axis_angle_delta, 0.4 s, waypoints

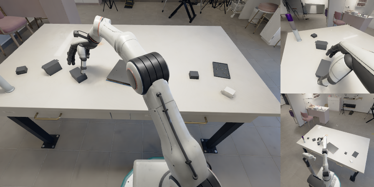R 651 527 80, -38 32 -87, 70 72 -4, 109, tips 21 1 177, 34 131 178, 9 132 178, -14 57 94, -31 56 84. Base. Head 0 50. Camera 19 158 592, 64 0 -77, 0 -100 0

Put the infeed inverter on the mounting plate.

position: -1.1 1.0 0.6; rotation: -0.68 -0.74 0.03 24.5; gripper: 11.1; thumb: 0.0 -0.1 0.0; index: 0.0 0.1 0.0; middle: 0.0 0.0 0.0; ring: 0.0 0.0 0.0; little: 0.0 0.0 0.0
base: 0.0 0.0 0.0
